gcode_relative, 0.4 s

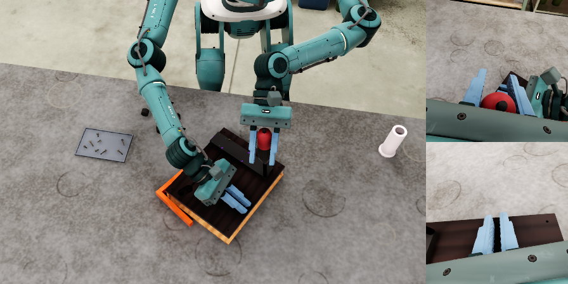R 710 -115 825, 50 69 -52, 82 -58 1, 11. L 674 -78 990, 80 -17 -58, -28 -95 -11, 33. Base. Camera 1154 -240 1830, -54 6 -84, 10 100 0

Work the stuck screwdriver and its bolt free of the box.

T1 G91 G1 X5.4 Y1.3 Z25.4 A2.9 B-2.4 C-0.3 S11.0
T2 G91 G1 X3.5 Y13.4 Z4.3 A-0.1 B0.1 C0.5 S11.1
M100 (base) -0.1 -0.2 -0.1
